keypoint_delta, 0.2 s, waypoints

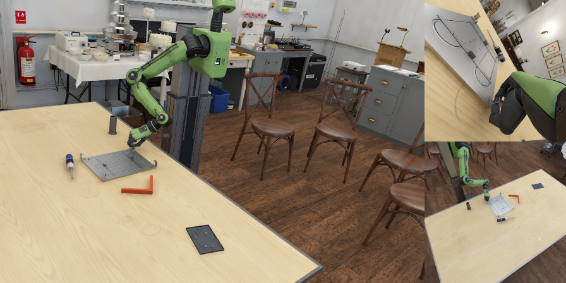R -289 879 1787, -38 89 24, -78 -16 -61, 0, tips 18 38 106, 20 50 108, 7 45 63, -10 43 55. Base. Camera 1657, 6 40 91, 99 -15 0

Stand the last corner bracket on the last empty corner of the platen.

R500500499499500500499500500t500497500i499503500m500500501r500500500
